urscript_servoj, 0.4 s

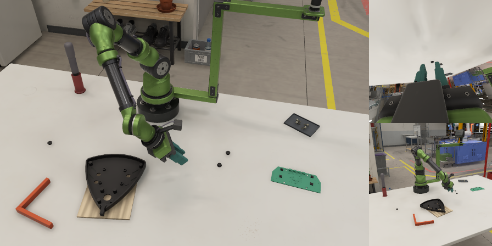R joints 34 38 53 115 -7 59 54, 307 173 84, -31 53 -79, -87 -49 1, 24. Camera 1006 356 878, -72 -18 -67, -24 97 0
servoj([0.5877, 0.6656, 0.9207, 2.0100, -0.1250, 1.0242, 0.9510])
rq_move(190)

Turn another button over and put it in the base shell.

servoj([0.5482, 0.9157, 1.0064, 2.0679, 0.0507, 0.8528, 0.9191])
rq_move(182)
